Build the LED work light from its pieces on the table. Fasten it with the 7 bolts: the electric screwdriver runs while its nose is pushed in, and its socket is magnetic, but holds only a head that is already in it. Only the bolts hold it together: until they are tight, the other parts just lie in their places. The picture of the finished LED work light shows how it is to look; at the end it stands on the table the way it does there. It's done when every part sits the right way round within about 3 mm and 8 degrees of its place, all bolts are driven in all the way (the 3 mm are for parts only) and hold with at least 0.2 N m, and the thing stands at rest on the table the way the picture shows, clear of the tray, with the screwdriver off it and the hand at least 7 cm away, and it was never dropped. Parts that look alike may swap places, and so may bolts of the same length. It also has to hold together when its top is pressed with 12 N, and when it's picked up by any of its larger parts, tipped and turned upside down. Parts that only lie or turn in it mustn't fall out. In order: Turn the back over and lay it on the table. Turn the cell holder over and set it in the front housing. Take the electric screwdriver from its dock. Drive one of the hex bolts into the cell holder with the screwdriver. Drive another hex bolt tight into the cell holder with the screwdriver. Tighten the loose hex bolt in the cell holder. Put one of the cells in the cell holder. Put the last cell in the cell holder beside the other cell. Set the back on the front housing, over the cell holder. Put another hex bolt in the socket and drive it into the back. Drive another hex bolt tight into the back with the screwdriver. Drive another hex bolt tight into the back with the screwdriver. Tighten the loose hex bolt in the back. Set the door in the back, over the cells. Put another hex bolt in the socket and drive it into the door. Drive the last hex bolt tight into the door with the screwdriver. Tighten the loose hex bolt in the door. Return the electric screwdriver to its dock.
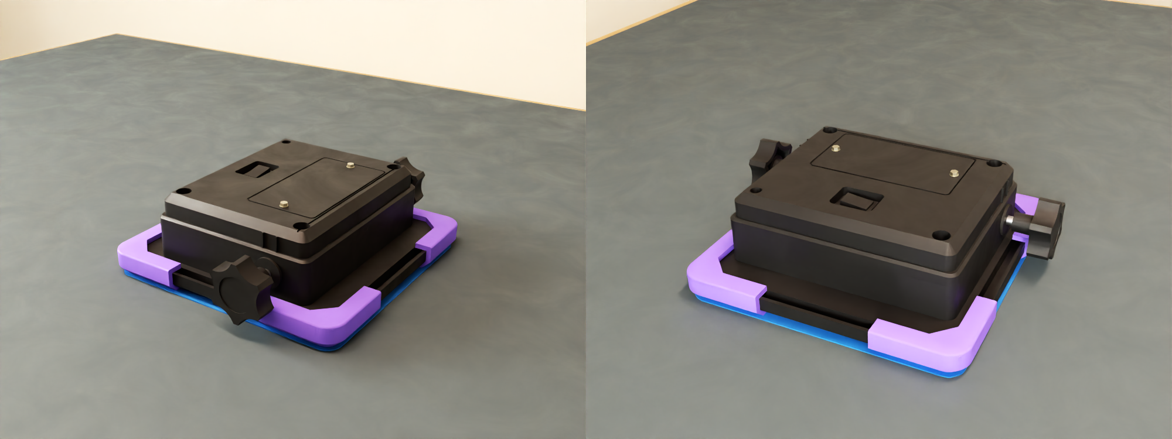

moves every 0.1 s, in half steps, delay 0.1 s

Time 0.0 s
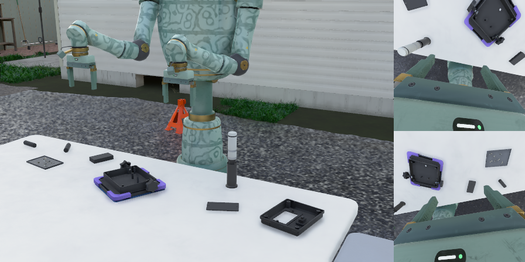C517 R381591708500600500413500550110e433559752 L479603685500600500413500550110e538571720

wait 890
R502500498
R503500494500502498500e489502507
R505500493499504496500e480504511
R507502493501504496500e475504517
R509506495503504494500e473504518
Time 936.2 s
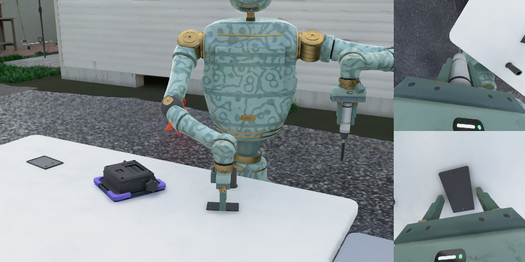C517 R518682624499600500491500400076e473604674 L626611639500600500401500511034e681561685

hold
hold
R500498500
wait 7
R500500502500500500482
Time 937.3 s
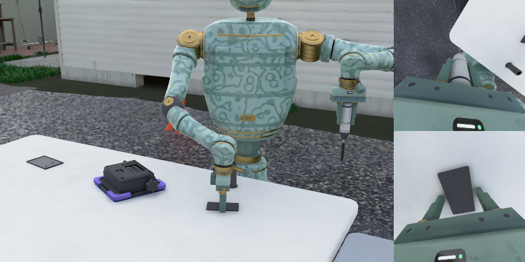C517 R518683624499600500491500400076e473604674 L626611639500600500401500511034e681561685

hold
hold
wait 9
R500498500
R500486502
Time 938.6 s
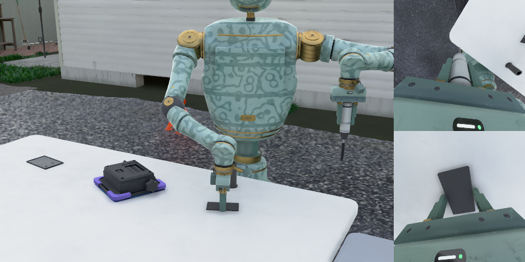C517 R518683624499600500491500400061e473604674 L626611639500600500401500511034e681561685

R498468502
R498444502
R498424502
R492410503500502500500
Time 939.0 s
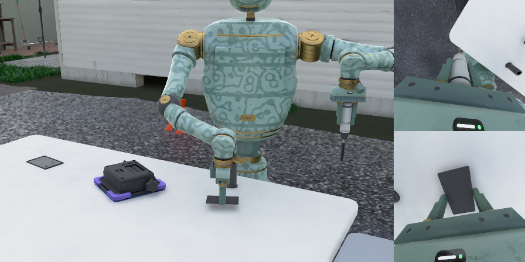C517 R518672624499600500491500400061e468601673 L626611639500600500401500511034e681561685

R483410510502506500500
R458432526502514500500
R433458543502522500500
R416480553502526498500
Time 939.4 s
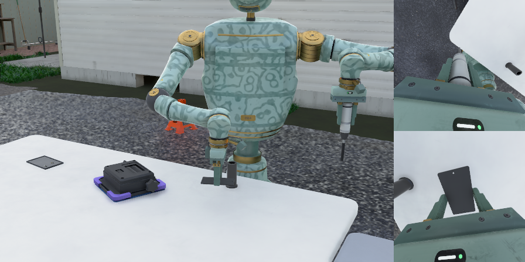C517 R510658629499600499481499402061e455596675 L626611639500600500401500511034e681561685

R410490552502528498500
R410496554502528500500
R409500558502528500500
R407498558502530500500
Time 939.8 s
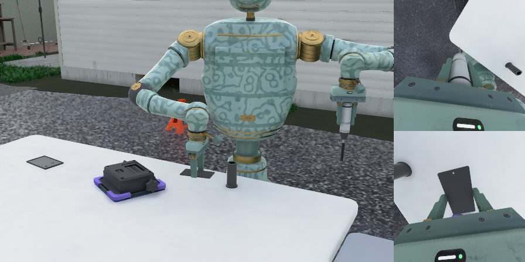C517 R491657640500600500462500407061e438592688 L626611639500600500401500511034e681561685

R407496558502530500500
R409496556500528500500
R409498556500528500500
R409496556500528500500
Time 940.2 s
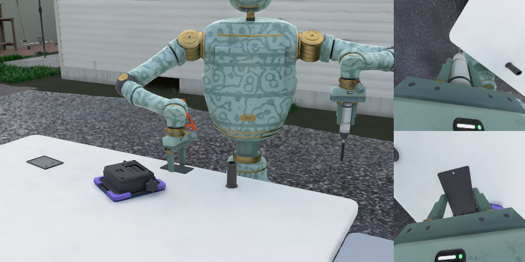C517 R472656652500600500443500418061e424585703 L626611639500600500401500511034e681561685

R409496558502528498500
R411498556502528498500
R412498554500528500500
R412500552500528500500
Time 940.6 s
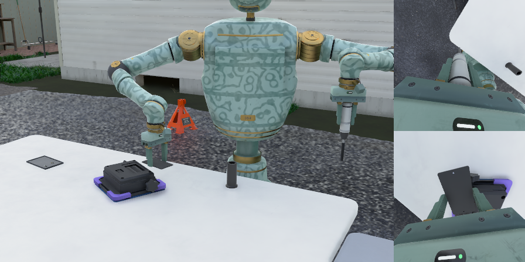C517 R453656663500600501428501431061e415574719 L626611639500600500401500511034e681561685

R412502550500526500500
R421508546500524500500
R436516540500520500500
R462526525
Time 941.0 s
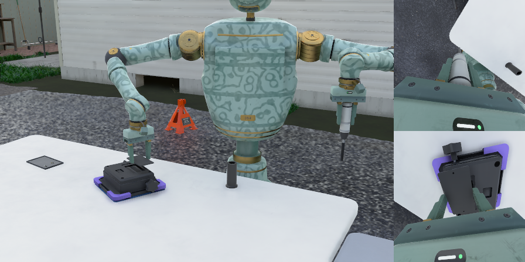C517 R437657673501600500417501445061e412563729 L626611639500600500401500511034e681561685

R486528510500504500500
R499520504
hold
hold
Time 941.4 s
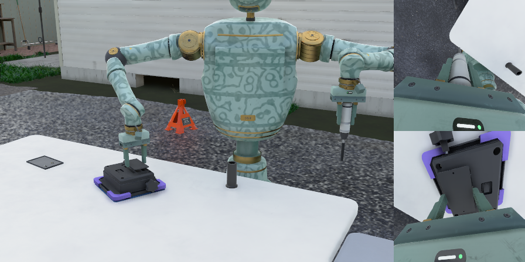C517 R435662674501600500416501446061e412565729 L626611639500600500401500511034e681561685

hold
hold
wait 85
R496504501
R492510503
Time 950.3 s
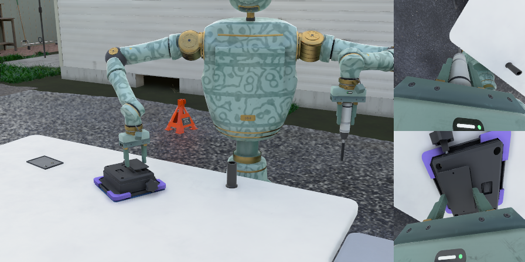C517 R435662674501600500416501446061e412565729 L626611639500600500401500511034e681561685

R491514505
R495512505502500502500
R499510504
R500506502
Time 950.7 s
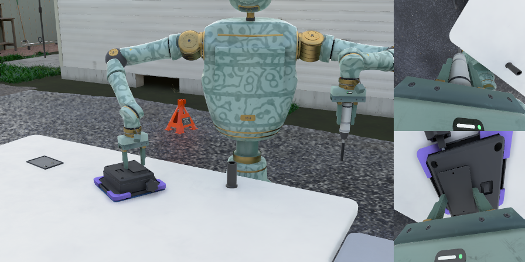C517 R434665675500600501416501446061e413566728 L626611639500600500401500511034e681561685

R500504500
hold
hold
hold
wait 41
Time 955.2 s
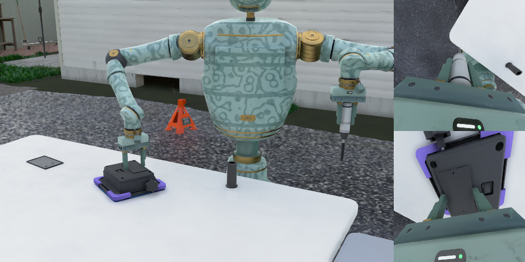C517 R434665675500600501416500446061e413566728 L626611639500600500401500511034e681561685

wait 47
R500498500
hold
R500500500500498500514
R500500502
R500500502500500500504
hold
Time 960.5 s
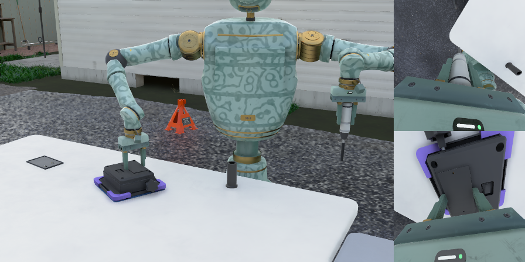C517 R434665675500600501416500446061e413566728 L626611639500600500401500511034e681561685

R500498500498500500507
hold
R500498502500500500491
R500492502
